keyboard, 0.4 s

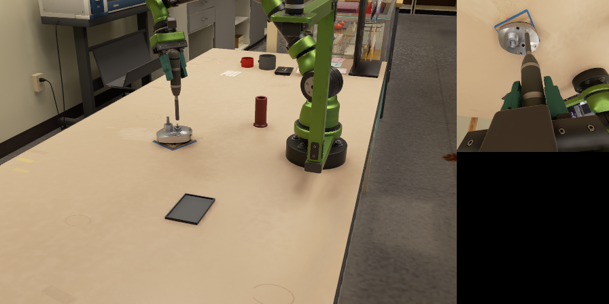R -152 375 1389, 24 90 -37, 84 -1 54, 36. Camera 576, 0 41 91, 100 0 0

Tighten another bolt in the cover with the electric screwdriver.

> f4 w1 x8
